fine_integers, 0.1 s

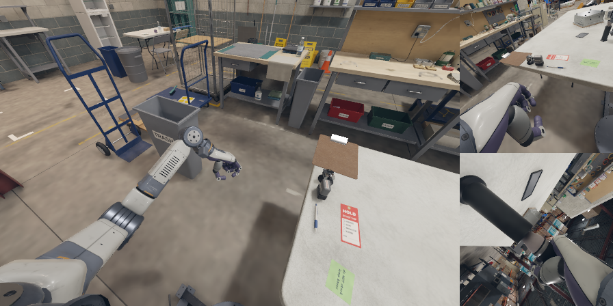R 77 -688 929, -78 -63 -6, 63 -77 -11, 0, tips 16 41 123, 17 49 125, 6 41 75, -10 40 73, -22 38 71. L 527 76 941, -32 -18 -93, -50 87 0, 12, tips 17 -28 106, 17 -66 108, 6 -44 74, -10 -40 66, -22 -39 60. Base. Camera 131 12 1469, 71 11 -70, 15 -99 0
7710,-68810,92931,18846,7895,-18467,0,1576,4109,12313,1698,4917,12494,636,4072,7465,-985,3961,7270,-2203,3776,7057,52705,7580,94138,7199,-26805,1380,1162,1710,-2820,10587,1735,-6607,10770,613,-4357,7413,-981,-4024,6573,-2154,-3902,5965,0,0,0

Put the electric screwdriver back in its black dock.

7701,-68807,92929,18869,7905,-18449,0,1876,5009,12114,1798,4717,12494,635,3872,8465,-985,3861,7370,-2103,3776,6557,52693,7608,94136,7192,-26805,1385,1212,1752,-2778,10643,1743,-6613,10744,606,-4372,7439,-987,-4068,6511,-2104,-3984,5921,-6,-15,0
